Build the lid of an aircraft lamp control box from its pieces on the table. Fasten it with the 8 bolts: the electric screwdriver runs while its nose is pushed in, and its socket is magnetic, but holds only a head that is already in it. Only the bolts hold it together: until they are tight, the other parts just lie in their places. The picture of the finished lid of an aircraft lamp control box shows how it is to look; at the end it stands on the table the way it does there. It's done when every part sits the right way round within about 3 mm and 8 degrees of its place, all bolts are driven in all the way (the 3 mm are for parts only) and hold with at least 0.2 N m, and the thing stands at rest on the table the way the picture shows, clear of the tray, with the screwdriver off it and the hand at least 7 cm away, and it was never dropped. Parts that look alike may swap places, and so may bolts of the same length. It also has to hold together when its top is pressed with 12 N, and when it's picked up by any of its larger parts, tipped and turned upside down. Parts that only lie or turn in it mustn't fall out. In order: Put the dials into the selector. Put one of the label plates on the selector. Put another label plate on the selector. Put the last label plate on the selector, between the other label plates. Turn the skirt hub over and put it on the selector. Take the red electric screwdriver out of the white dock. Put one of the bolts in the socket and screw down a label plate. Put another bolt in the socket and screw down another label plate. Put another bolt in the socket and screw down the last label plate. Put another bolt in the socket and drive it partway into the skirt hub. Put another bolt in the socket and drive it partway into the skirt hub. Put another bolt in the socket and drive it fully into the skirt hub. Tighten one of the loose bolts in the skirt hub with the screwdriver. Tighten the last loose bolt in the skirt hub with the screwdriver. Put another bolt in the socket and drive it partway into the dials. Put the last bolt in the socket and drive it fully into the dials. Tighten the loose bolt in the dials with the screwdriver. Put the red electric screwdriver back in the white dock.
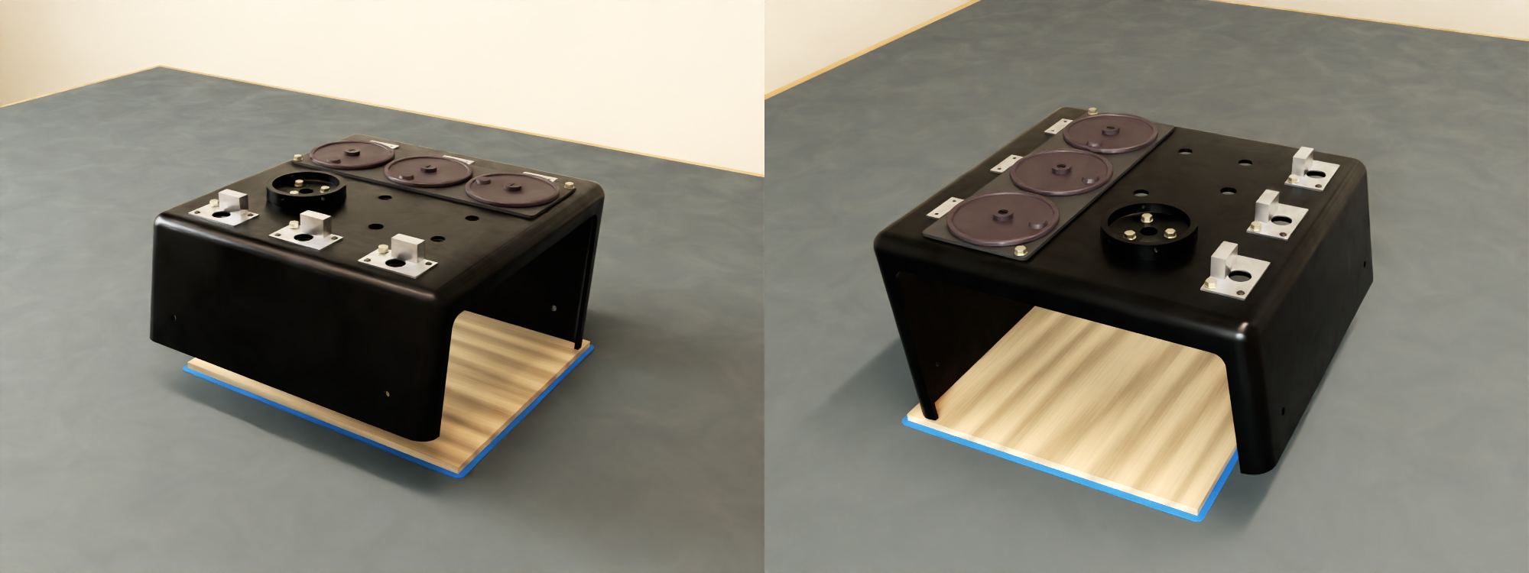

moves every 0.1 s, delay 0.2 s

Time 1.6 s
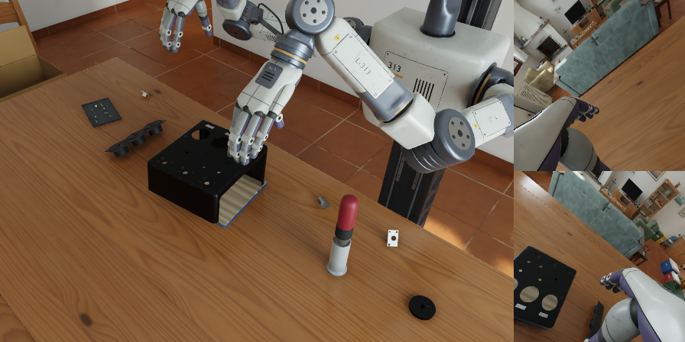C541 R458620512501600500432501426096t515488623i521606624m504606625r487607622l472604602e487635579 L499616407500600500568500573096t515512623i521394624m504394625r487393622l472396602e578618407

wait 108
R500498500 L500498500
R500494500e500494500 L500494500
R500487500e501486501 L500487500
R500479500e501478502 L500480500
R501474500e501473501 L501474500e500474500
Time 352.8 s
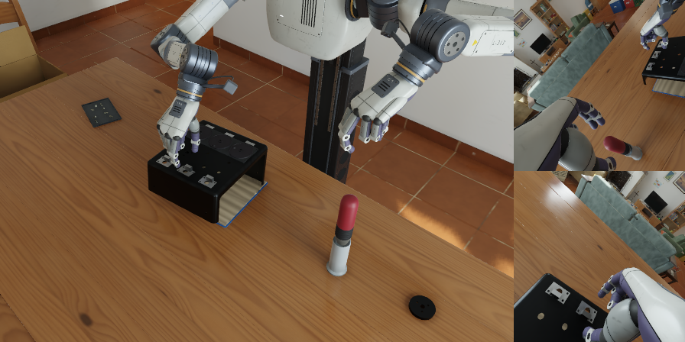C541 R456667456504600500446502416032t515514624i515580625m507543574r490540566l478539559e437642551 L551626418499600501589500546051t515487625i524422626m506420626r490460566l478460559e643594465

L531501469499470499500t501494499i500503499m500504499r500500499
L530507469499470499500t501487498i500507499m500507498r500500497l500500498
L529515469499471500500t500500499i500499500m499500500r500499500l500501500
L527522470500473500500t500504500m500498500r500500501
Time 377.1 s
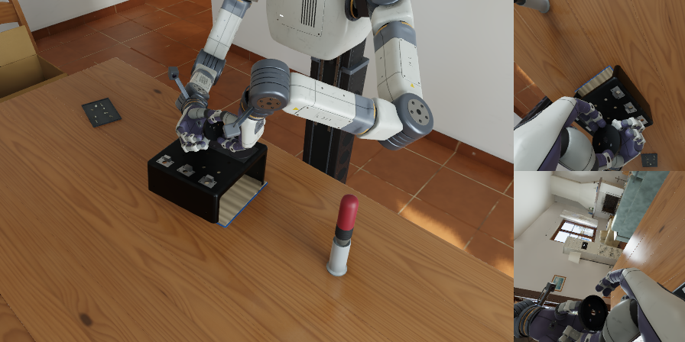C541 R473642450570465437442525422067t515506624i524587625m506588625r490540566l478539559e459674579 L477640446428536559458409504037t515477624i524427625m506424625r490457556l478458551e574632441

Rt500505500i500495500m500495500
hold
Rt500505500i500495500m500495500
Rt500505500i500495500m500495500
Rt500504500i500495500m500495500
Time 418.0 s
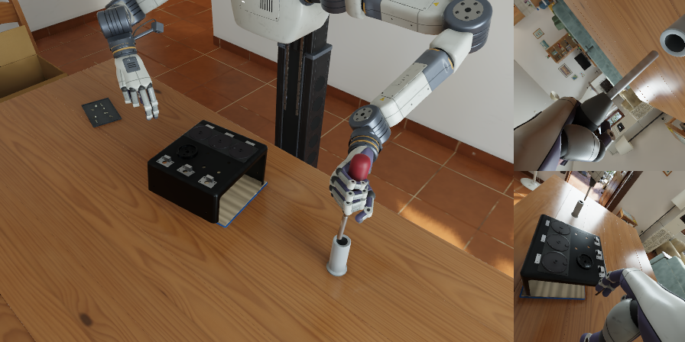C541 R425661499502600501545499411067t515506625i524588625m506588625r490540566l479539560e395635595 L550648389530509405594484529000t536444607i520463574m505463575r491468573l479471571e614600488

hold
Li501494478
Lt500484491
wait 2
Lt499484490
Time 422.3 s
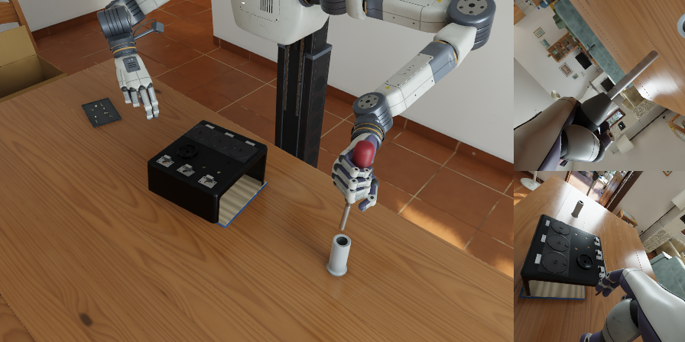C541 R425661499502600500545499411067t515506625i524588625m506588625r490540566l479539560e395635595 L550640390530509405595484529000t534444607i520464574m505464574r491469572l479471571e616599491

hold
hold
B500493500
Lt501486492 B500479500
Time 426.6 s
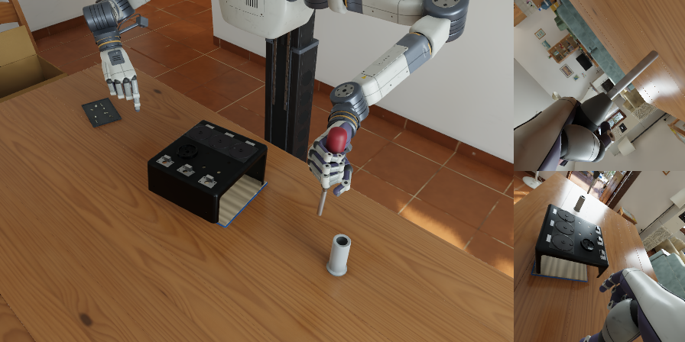C541 R412663512502600501545500411050t515502624i515590624m506543574r490540566l479539560e383636609 L539640400530509405595484529000t535445608i520464574m505464574r491469572l479471571e606599501

R464523536500503500500t501511489i501490493
R463522536500503500500t501512495i501490499
R464522536500503500500i502488500
R464522536500503501500t501510499i501488500
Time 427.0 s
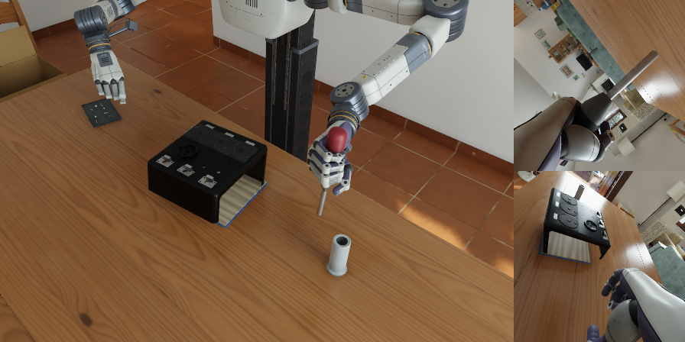C541 R399671524502600500541499409028t516516609i516575608m506543574r490540566l479539560e381638625 L539640400530509405595484529000t534444607i520464574m505464574r491469572l479471571e606599501

R465521536500503501500i501494499
R465520535501503500500i500496500
R464521535501503500500t500505500
R463522534500503500500t499496499i500497499e502493526
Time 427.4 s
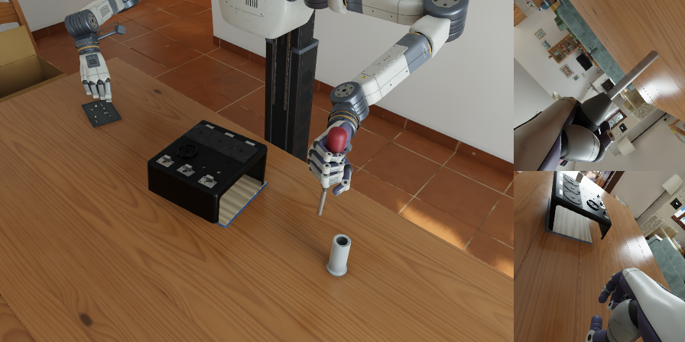C541 R384680539501600500537500407009t517528607i518562608m506543574r490540566l479539560e381637641 L539640400530509405595484529000t534444607i520464574m505464574r491469572l479471571e606599501

R463522534500503501500t500500499i501495498m500500497r500500498l500500498
R465521534500503501500t500502498i501494497r500500497l501500497
R468519532500503500500i501495498m500500497r500500497
R472517528500502500500t501503499m500500497r500500497l501501497
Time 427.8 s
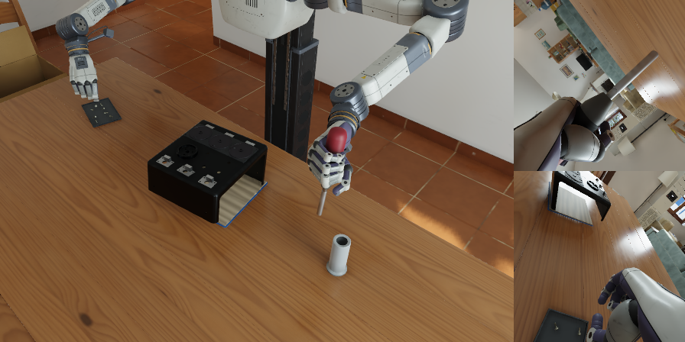C541 R369688553501600500533500406007t517529606i518559607m506543574r490540565l479539559e382635652 L539640400530509405595484529000t534444607i520464574m505464574r491469572l479471571e606599501

R479512521t500499502i499505502m500500502r500500502l500500502
R487508514500501500500t500501502m500500502r500500502
R493504507r500500504l499500503
Rm500500502l500500502
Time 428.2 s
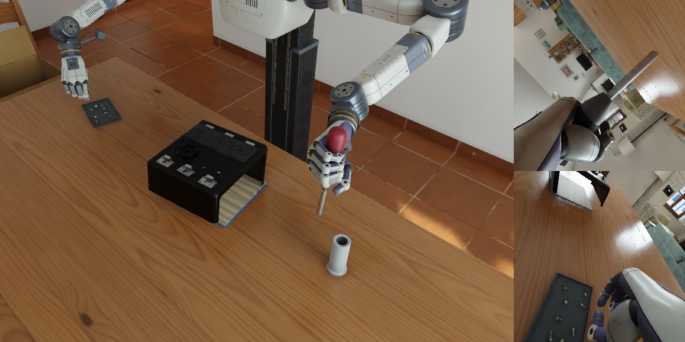C541 R358695564501600500531500405001t518533605i519555606m506543570r490540562l479540556e384635657 L539640400530509405595484529000t534444607i520464574m505464574r491469572l479471571e606599501

Rl500500501
Ll499488473
hold
hold
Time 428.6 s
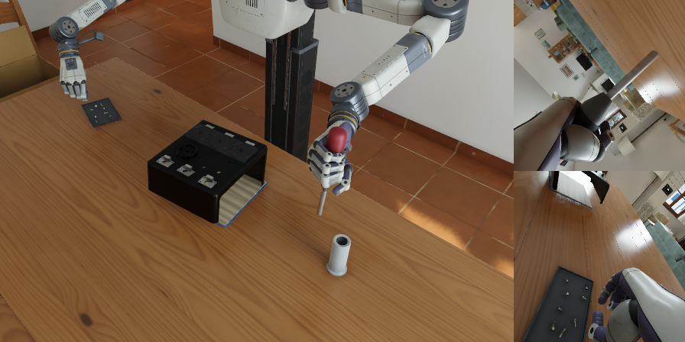C541 R356696566501600500530500405003t517534607i518560608m506543574r490540566l479539560e384635658 L539640400530509405595484529000t534444607i520464574m505464574r491469572l479471571e606599501

hold
hold
Lt499486493
hold
hold
hold
hold
hold
Lt500485492
hold
Lt500485491
hold
hold
Li501494478
hold
hold
hold
Lt501486492
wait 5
Li500494478
hold
Lt500486493l498489474
hold
hold
hold
Ll499488474
hold
hold
Lt499485491
R500501501501499500500
R504509502502496496500
R508517504504492491500
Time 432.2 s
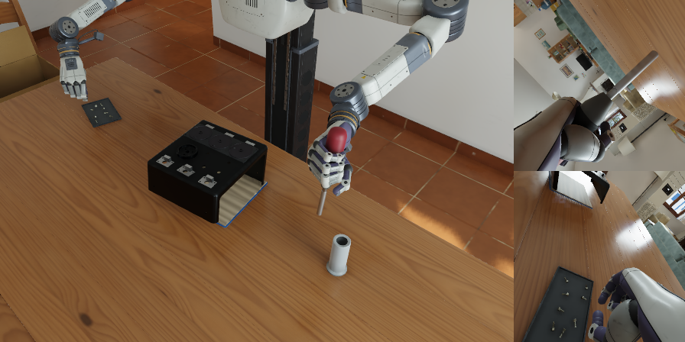C541 R356696566501600500530500405003t517534607i518560608m506543574r490540566l479539560e384635658 L539640400530509405595484529000t534444607i520464574m505464574r491469572l479471571e606599501

R511523505504490489500
R510521505504490490500
R508514504503493493500
hold
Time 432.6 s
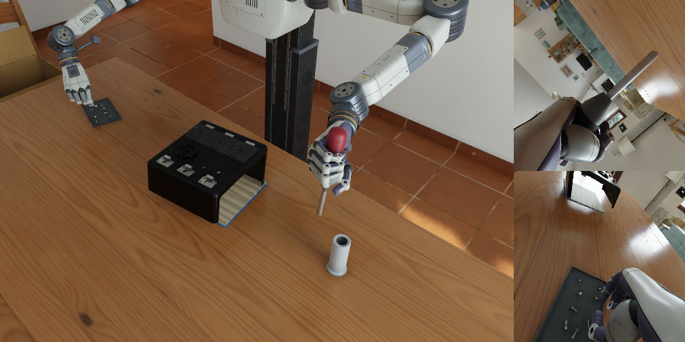C541 R359703567512599506540500408003t517534607i518560608m506543574r490540566l479539560e384638653 L539640400530509405594484529000t534444607i520464574m505464574r491469572l479471571e606599501

hold
Lt500486493
hold
hold
hold
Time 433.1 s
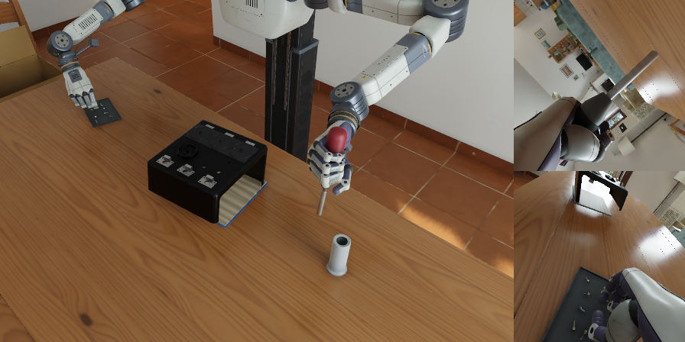C541 R361705568516598508544501410003t517534607i518560608m506543574r490540566l479539560e384640649 L539640400530509405595484529000t534445607i520464574m505464574r491469572l479471571e606599501

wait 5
Lt500485491
hold
Lm501493476
hold
hold
hold
hold
Lm500493476
hold
hold
hold
hold
Lt501486493r500490475
hold
hold
hold
hold
Lt500485491
hold
hold
hold
Lr499490475
hold
Lt499486492
hold
hold
R501502501
R503504502
R506507504500499500500
R508510505 Li500494478
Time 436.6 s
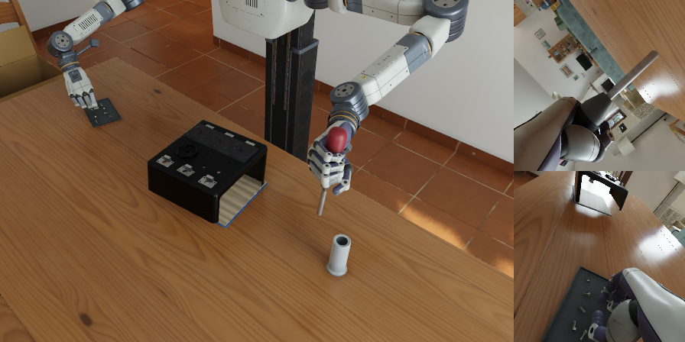C541 R361706568516598508544501410003t517534607i518560608m506543574r490540566l479539560e384640649 L539640400530509405595484529000t534444607i520464574m505464574r491469572l479471571e606599501

R508510505 Lt500486493m500493476
R506509504
R503507502
R501506500
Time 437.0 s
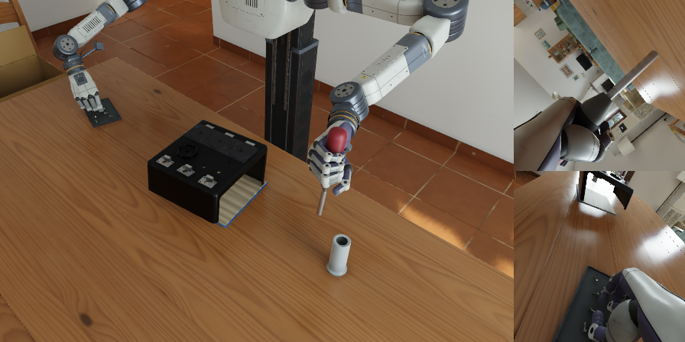C541 R364710570516598509545501411003t517534607i518560608m506543574r490540566l479539560e385641651 L539640400530509405595484529000t534444607i520464574m505464574r491469572l479471571e606599501

R500505500
R500504500
hold
R500501501500499500500
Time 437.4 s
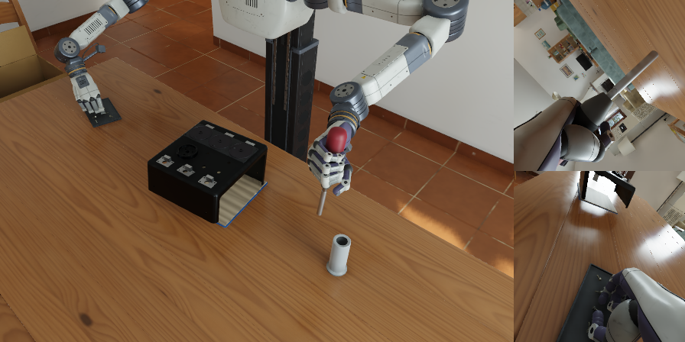C541 R365712570516598509545501411003t517534607i518560608m506543574r490540566l479539560e386642651 L539640400530509405595484529000t534445607i520464574m505464574r491469572l479471571e606599501

R500500501
hold
hold
Lt500485491
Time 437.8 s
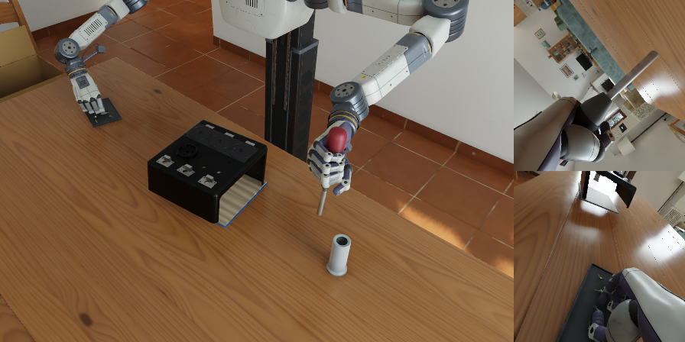C541 R365712570516598509546501411002t517534606i518560608m506543574r490540566l479539560e386643651 L539640400530509405595484529000t534445607i520464574m505464574r491469572l479471571e606599501

Rt500499500
R500501500
R500503500
R500504500
R500504501t500500501
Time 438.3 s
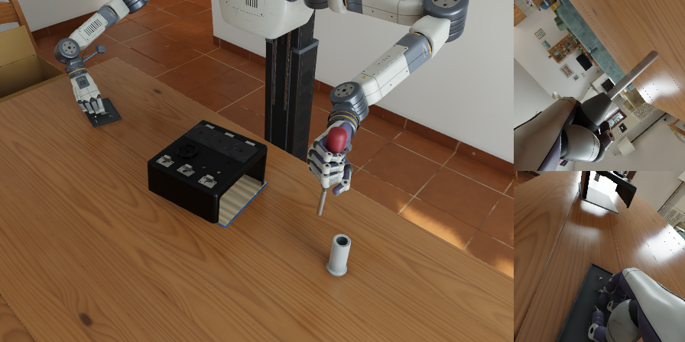C541 R365712570516598509546501411003t517534606i518560608m506543574r490540566l479539560e386643651 L539640400530509405595484529000t534444607i520464574m505464574r491469572l479471571e606599501

hold
Ri500500501
hold
hold
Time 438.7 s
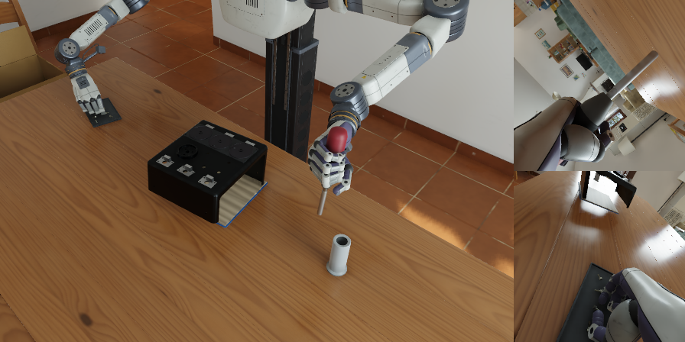C541 R365712570516598509546500411003t518534606i518560607m506543574r490540566l479539560e386643651 L539640400530509405595484529000t534444607i520464574m505464574r491469572l479471571e606599501

Lt500486493
Rt499504501i500495501
hold
R500503501
R500504501t500502500i501495500
hold
Rt500501500i500496500
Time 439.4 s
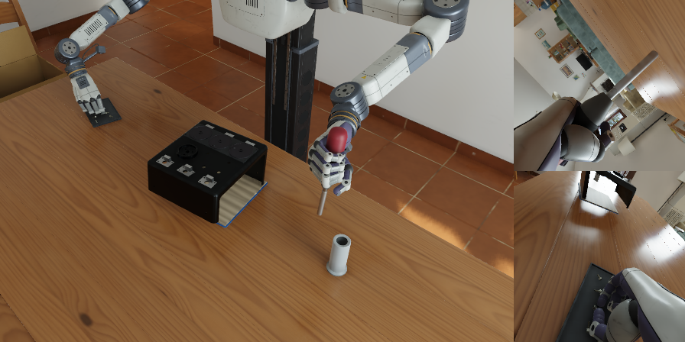C541 R365712570516598508546500411000t517538606i519556608m507543574r490540566l479539560e386643651 L539640400530509405595484529000t534445608i520464574m505464574r491469572l479471571e606599501

Rt500500501i500500501 Lt500485491
Rt500500499i500499499r500500499l500500499
Rt500501499i500498499m500500497r500500497l500500497
Rt500502499i500497499
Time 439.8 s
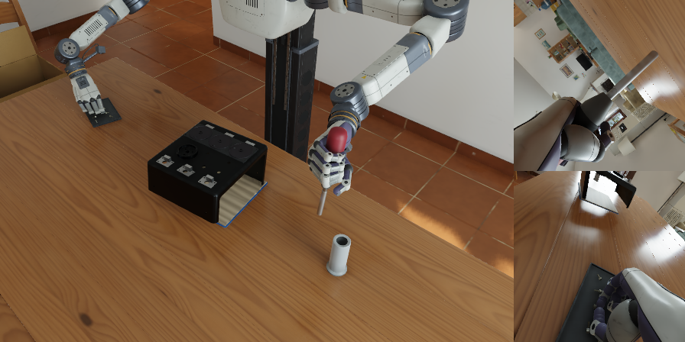C541 R365712570516598508546500411000t517539606i519552608m507543574r490540566l479539560e386643651 L539640400530509405595484529000t534445608i520464574m505464574r491469572l479471571e606599501

Rm500500497r500500497l501500497
Rm500500497r500500497l501501498
Rm500500497l500501498
Rm500500497r500501498l500501498e515523497
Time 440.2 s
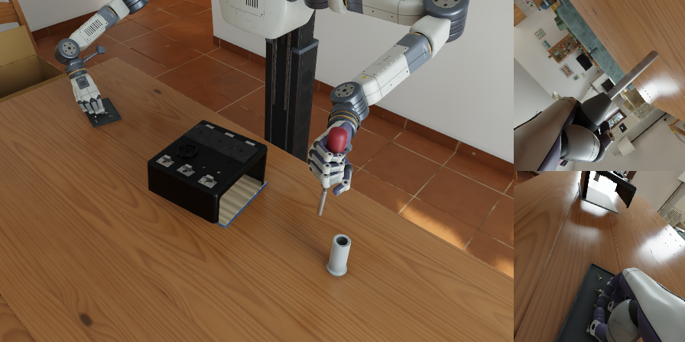C541 R365713570516598508546500411000t517538605i519552607m507543571r490540563l479539557e386643650 L539640400530509405595484529000t534444607i520464574m505464574r491469572l479471571e606599501

Rr500501498
Rm500501498
Rt501503499
R500502501t501504499i501497499m500501498r500501498l500501499
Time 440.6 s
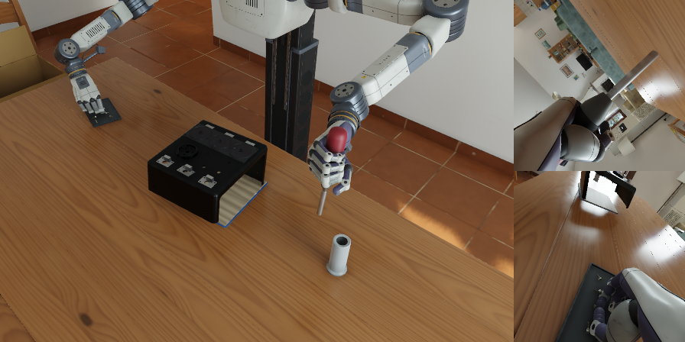C541 R365713570516598508546500411000t517538605i519551607m507543568r490541560l479540554e390648650 L539640400530509405595484529000t534444607i520464574m505464574r491469572l479471571e606599501

R500500502i501496498m500500498l500501498
R500496501m500500497r500501498 Lt501486493
R500492501t500504498r499501498
R500486500l500500499
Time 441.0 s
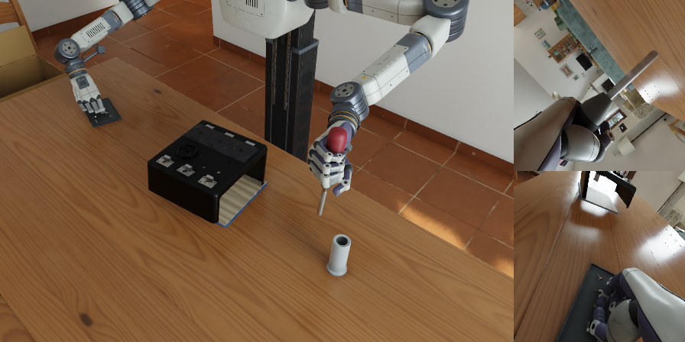C541 R365712570516598509546500411000t518539606i520551608m507545565r490542558l479541553e390648650 L539640400530509405595484529000t534444607i520464574m505464574r491469572l479471571e606599501

R500483500
R500485500
R500489500 Lt500485491
R500494500m500501499
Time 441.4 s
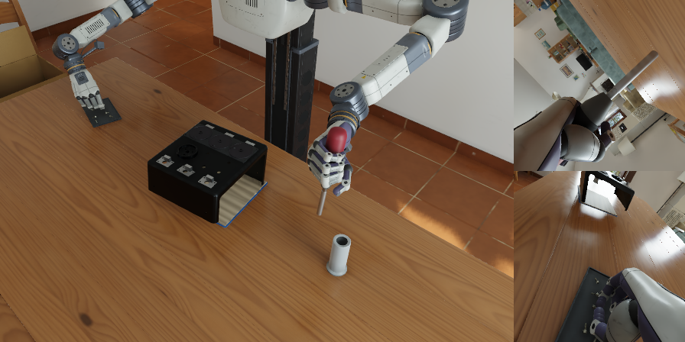C541 R365708570516598509546501411000t518539606i520551608m507544563r490543557l478541551e389647651 L539640400530509405595484529000t535445608i520464574m505464574r491469572l479471571e606599501

hold
hold
hold
Lt499486492
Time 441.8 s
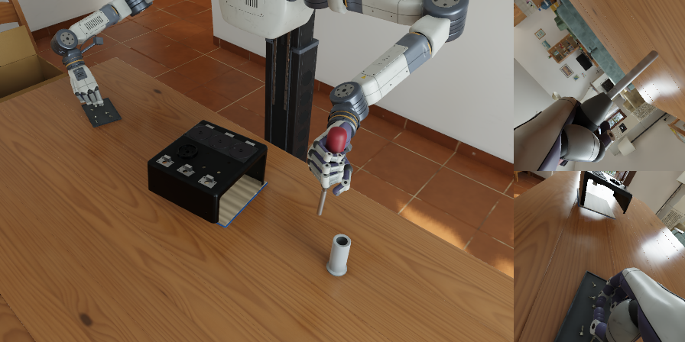C541 R365705570516598509546501411000t518539606i520551608m507545562r490543557l478541551e388646652 L539640400530509405595484529000t534444607i520464574m505464574r491469572l479471571e606599501

hold
hold
hold
hold
Li501494478
Lr499490475
hold
hold
Lt500486493
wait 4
Li500494478
hold
hold
hold
Ll498489474
Lt500485491
hold
hold
Rt501504498
Ll499488474
hold
hold
hold
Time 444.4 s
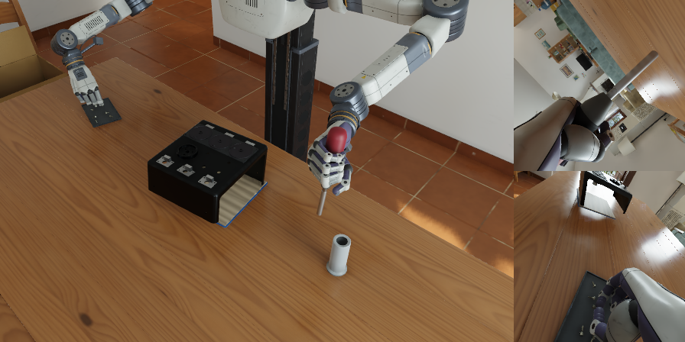C541 R365705570516598509546501411000t518539606i520551608m507545562r490543557l478541551e388646652 L539640400530509405595484529000t534444607i520464574m505464574r491469572l479471571e606599501

hold
hold
Lt500486493
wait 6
Lt500485491
R501499499499501499500 L499498502
R503497496498503497500 L496495504
R506494491496505493500 L491492508501502501500
R511491485494508488500 L483490514501504502500
R516487480492511483500 L474489521501505502500
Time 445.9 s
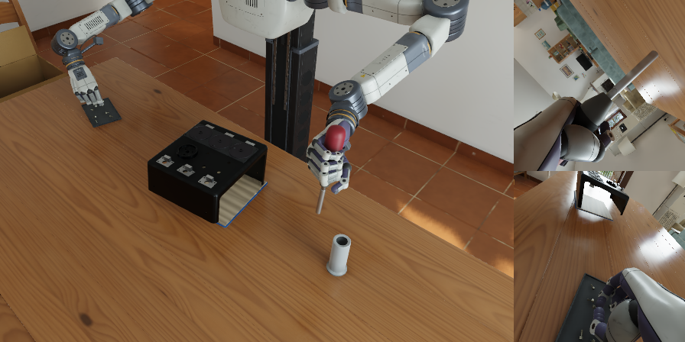C541 R366704569519598507543498410000t518539606i520551608m507545562r490543557l478541551e389646652 L538639400530509405595484528000t534444607i520464574m505464574r491469572l479471571e606599501

R519485475491514480500 L466489528501506503500
R520484473491515478500 L462489532501506503500
R522485472491515476500 L460489533501507503500
R522485473492515475500 L460489533502507503500
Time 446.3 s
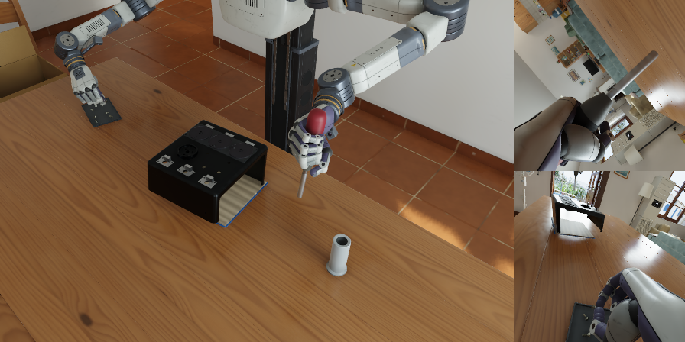C541 R373698559542591491525479405000t518539606i520551608m507545562r490543557l478541551e391650651 L527635409522511403597487521000t534444607i520464574m505464574r491469572l479471571e606598501

R522485473493515475500 L459489533502508503500
R520485474494514475500e514516497 L459489532501507503500
R520486474494513474500 L459489532501507502500
R520487474495513474500 L459489533501508502500t501486493
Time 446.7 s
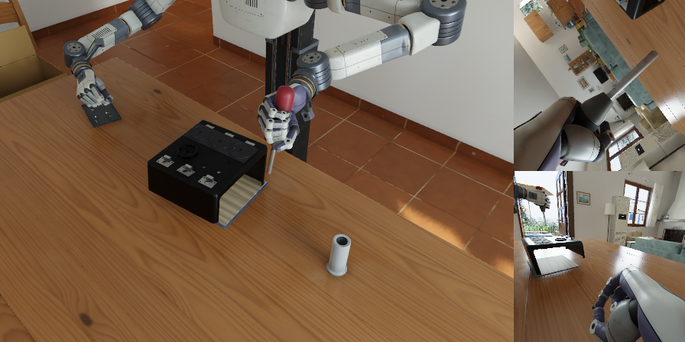C541 R383691547566570471495466406000t518539606i520551608m507545562r490543557l478541551e396657649 L510631423512513402599491511000t534444607i520464574m505464574r491469572l479471571e604599498

R521488474496513473500 L460489533501508502500
R521488475496512473500 L460489533501508502500
R521488475496512473500 L460489533501508501500r500490475
R521488475497511472500 L459489533501508501500e473507479
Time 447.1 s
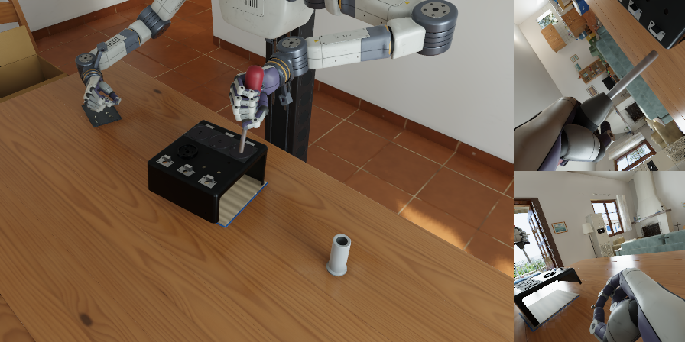C541 R392684536580540455466468412000t518539606i520551608m507545562r490543557l478541551e403664647 L493627436501513401600494500000t535445608i520464574m505464574r491469572l479471571e598603492

R521489475498510472500i500497498e522516494 L458489533501508501500t500485491
R521489476498510473500 L459489533500509501500
R520489478498509475500 L460490533500509500500t499485491
R518490481499507479500 L461490532501508500500
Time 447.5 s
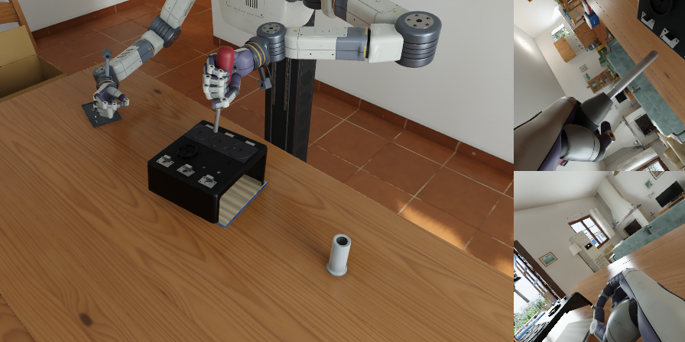C541 R401678525581506442443483420000t518539606i519551607m507545562r490543557l478541551e413672644 L475623449490513401599495489000t535445607i520464574m505464574r491469572l479471571e587606484

R516491484499505485500 L460488533501508500500
R511493489499503491500 L460489532500509500500
R508495493500502496500 L460489532499509500500r499490475
R505495495 L461489533499509499500
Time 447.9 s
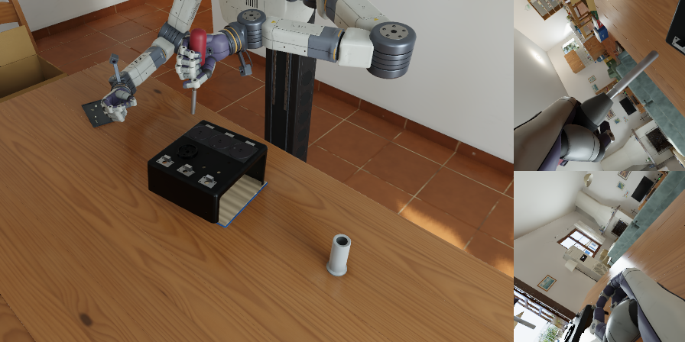C541 R408673517574484435434498425000t518539606i519551607m507545562r490543557l478541551e421677641 L459619462478513403597495477000t534444607i520464574m505464574r491469572l479471571e571609476

R504497497500500500500 L461490533500509499500e454498491
R502498499 L460490532500509499500
L459489532499509499500
L460488532499509499500
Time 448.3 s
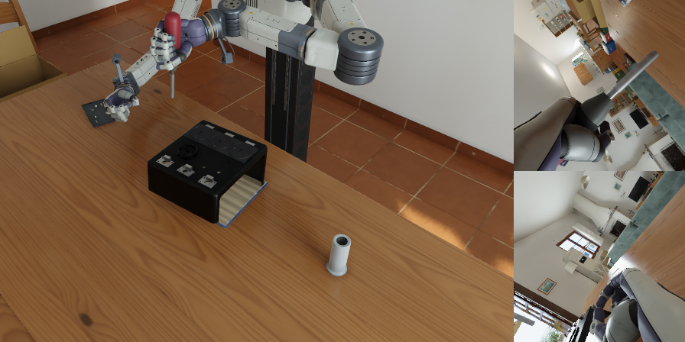C541 R410671515573482434433499426000t518539606i519551607m507545562r490543557l478541551e422678640 L442615475466511406594494466000t534444607i520464574m505464574r491469572l479471571e553610472

L462489532499509499500t500486493e456492501
Re499497500 L461488532499509498500
L460489532498510498500
L459489533497510498500
